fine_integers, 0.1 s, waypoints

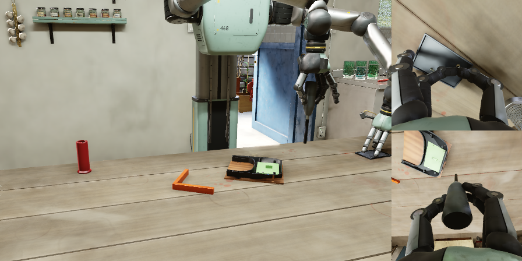R 570 83 1030, -1 1 -100, 0 100 1, 27, tips 0 -23 144, 23 18 146, 0 22 146, -23 78 145. L 423 515 784, -14 -10 -98, -56 83 0, 0, tips 0 9 129, 23 -84 142, 0 -5 130, -23 -91 138. Base. Camera 1481 -562 1211, -93 27 -26, 28 96 0
56953,8327,103004,15,-31324,-92,2655,0,-2257,14412,2303,1839,14622,0,2168,14639,-2303,7798,14476,42284,51544,78436,8674,-28429,788,0,0,926,12866,2303,-8418,14195,0,-464,13050,-2303,-9128,13849,0,0,0

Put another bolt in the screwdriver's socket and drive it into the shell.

56932,8342,103141,14,-31318,-88,1258,0,514,13133,2303,-379,13613,0,-289,13645,-2303,7782,14481,42297,51523,78754,8634,-28422,777,43,0,401,12515,2303,-7817,14494,0,511,12445,-2303,-8922,14008,-3,5,5
